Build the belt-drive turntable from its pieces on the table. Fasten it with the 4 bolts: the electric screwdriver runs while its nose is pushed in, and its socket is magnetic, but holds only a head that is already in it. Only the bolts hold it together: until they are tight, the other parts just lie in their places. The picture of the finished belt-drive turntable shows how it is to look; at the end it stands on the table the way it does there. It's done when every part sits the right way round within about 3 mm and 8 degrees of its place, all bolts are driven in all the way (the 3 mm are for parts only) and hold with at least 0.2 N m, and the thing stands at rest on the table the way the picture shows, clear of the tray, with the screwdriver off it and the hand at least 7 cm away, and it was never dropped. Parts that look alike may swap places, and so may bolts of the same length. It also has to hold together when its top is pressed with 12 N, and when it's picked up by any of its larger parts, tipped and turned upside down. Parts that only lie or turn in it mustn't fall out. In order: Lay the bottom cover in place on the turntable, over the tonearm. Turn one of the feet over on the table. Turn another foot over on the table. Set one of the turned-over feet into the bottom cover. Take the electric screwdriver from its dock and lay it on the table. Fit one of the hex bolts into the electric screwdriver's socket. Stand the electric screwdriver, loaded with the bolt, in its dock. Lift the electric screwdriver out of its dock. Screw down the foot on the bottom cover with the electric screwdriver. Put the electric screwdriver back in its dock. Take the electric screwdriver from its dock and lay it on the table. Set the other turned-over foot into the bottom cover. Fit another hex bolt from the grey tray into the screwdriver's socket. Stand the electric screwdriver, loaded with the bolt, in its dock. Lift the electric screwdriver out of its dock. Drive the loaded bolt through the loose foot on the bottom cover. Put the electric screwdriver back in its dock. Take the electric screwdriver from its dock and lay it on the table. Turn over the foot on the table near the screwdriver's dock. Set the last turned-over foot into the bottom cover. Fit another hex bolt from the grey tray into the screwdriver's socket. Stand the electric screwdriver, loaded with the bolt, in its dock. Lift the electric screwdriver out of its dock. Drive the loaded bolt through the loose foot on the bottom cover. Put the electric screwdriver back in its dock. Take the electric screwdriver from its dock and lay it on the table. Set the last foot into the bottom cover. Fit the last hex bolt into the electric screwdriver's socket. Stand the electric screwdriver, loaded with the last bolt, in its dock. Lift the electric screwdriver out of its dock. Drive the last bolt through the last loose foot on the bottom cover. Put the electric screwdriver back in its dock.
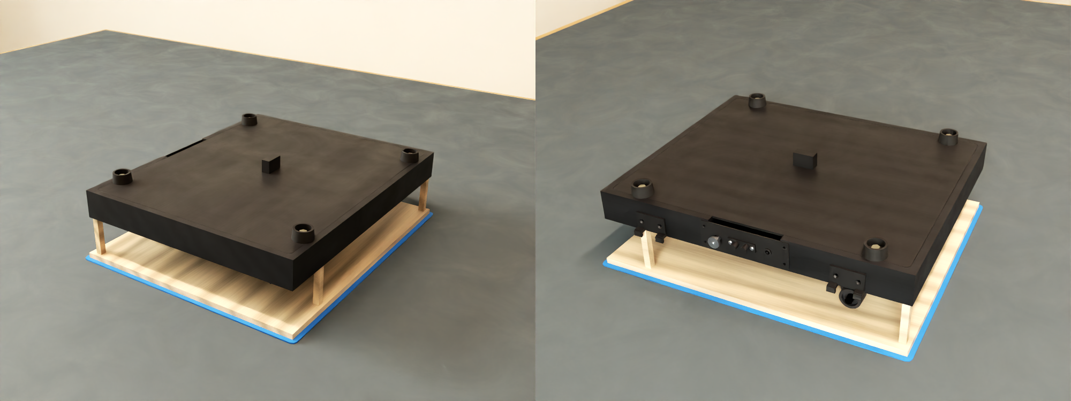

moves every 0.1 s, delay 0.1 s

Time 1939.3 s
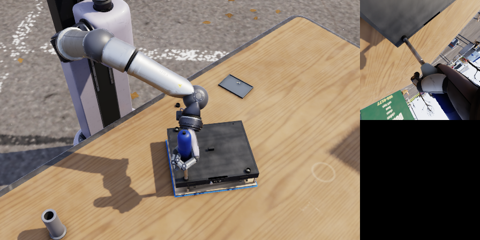C550 R498710385425531441566545440000t533551588i517532566m504531565r492528562e450660451

Rr501508476
Rr500508477
Rr501508476
Rr500508477
Rr500508476
Rr500508477
Rr501508476
Rr501508477
Rr501508476
Rr500508477
Rr500508476
Rt495512493r500508477
Rr500508476
Rr500508477
Rr500508476
Rr500508477
Rr501508476
Rt496512493r501508477
Rr501508476
Rr500508477
Rr500508476
Rr500508477
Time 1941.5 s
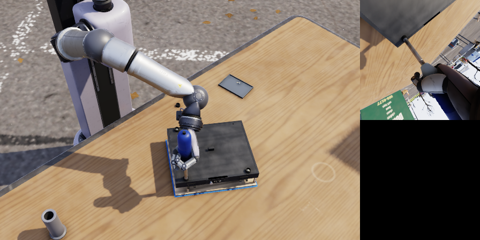C550 R498710385425531441566545440000t532551588i517532566m504531565r492528562e450660451

Ri501506476r500508476
Rr500508477
R500503501t497512493r501508476
R499503501i500506476r501508477
R499504501i500504477r501508476
R499504500i500506477r500508477
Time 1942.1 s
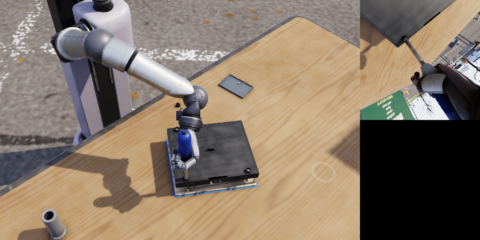C550 R498710385425531441566545440000t533551587i517532566m504531565r492528562e449660451

R499505500i500505476m502505476r500508476
Rr500508477
R500505500r500508476
R500506500i500506476r500508477
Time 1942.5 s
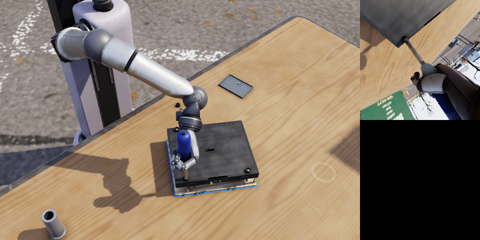C550 R498710385426531441566545440000t533551587i517532566m505531565r492528562e449660450

Ri499504477r500508476
R499506500i499506476r500508477
Rr500508476
R499506500r500508477
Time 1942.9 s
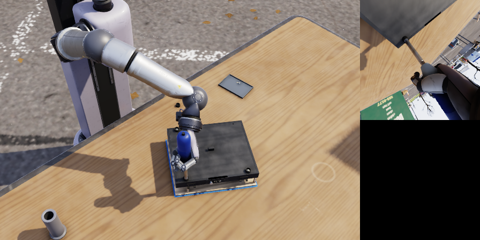C550 R498711385426531441567545440000t533551587i517532566m505531565r492528562e449660450

Ri500506476m501505476r500508476
R499507500t495512493r500508477
Ri500504477r501508476
Ri500506477r501509477
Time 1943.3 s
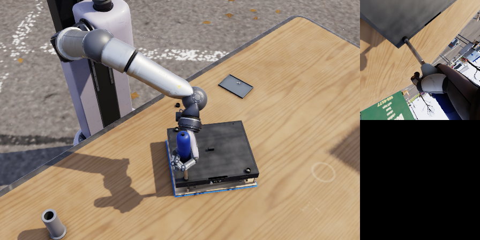C550 R498711385426532441567544440000t532551588i517532566m505531565r492528562e449660450

Ri500505476r501508476
Rr500508477
Rr500508476
Rr500508477
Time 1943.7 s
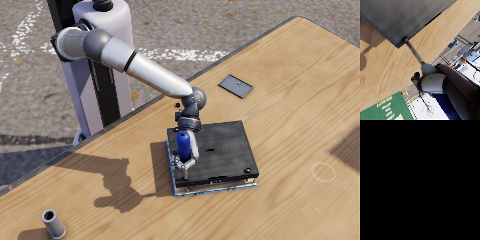C550 R498711385426532440567544441000t532551588i517532566m504531565r492528562e449660450

Ri500506476r500508476
Ri499505477r500508477
Ri500506476r501508476
Rt496512493i500506477r501508477
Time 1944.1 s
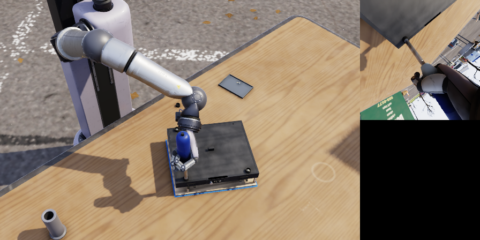C550 R498711385426532441567544440000t532551588i517532566m504531565r492528562e449660450

Rr501508476
Rr500508477
Rr500508476
Rt497512493r500508477
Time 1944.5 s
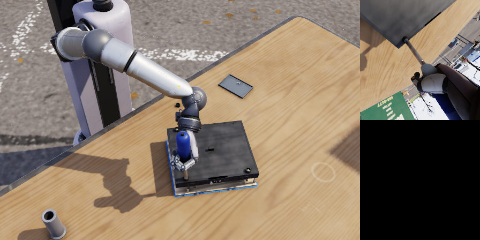C550 R498711385426532441567544440000t532551587i517532566m504531565r492528562e449660450

Rr500508476
Rr500508477
Rr501508476
R500506500r501508477
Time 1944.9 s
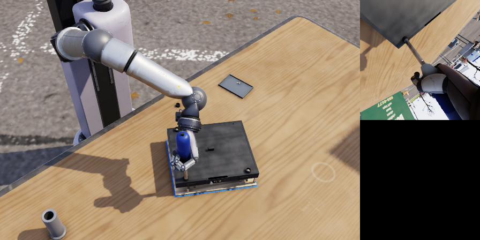C550 R498711385426532441567544440000t533551587i517532566m504531565r492528562e449660450

Rr501508476
Rr500508477
Rr500508476
Rr500508477
